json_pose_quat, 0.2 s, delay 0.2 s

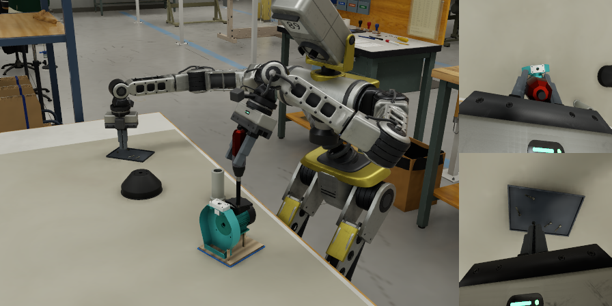R 395 -609 45, 0 0 -100, -76 64 0, 3. L 525 117 262, 47 -12 -87, -26 -97 0, 30. Base. Camera 1278 920 724, -62 -68 -38, -74 67 1
{"right": {"position": [0.395, -0.609, 0.045], "rotation": [0.001, 0.422, -0.907, -0.001], "gripper": 0.003}, "left": {"position": [0.525, 0.117, 0.262], "rotation": [0.031, 0.960, -0.126, 0.249], "gripper": 0.030}, "base": [0.000, 0.000, 0.000]}

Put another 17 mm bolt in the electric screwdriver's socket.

{"right": {"position": [0.395, -0.609, 0.044], "rotation": [0.001, 0.421, -0.907, -0.001], "gripper": 0.005}, "left": {"position": [0.525, 0.117, 0.261], "rotation": [0.031, 0.960, -0.125, 0.250], "gripper": 0.020}}
